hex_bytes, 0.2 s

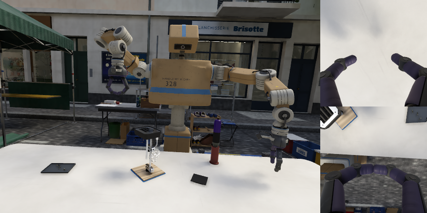R -214 70 822, 0 100 0, -100 0 2, 0, tips 0 -7 129, 0 6 129. L 529 345 681, 0 100 0, 41 0 91, 63, tips 0 40 141, 0 -39 142. Base. Camera 409, 1 14 99, 100 -4 0

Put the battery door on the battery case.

8037F98007F7800800FFF8008008008008008007F88028058048088007FB80080080080080080081F6ED800
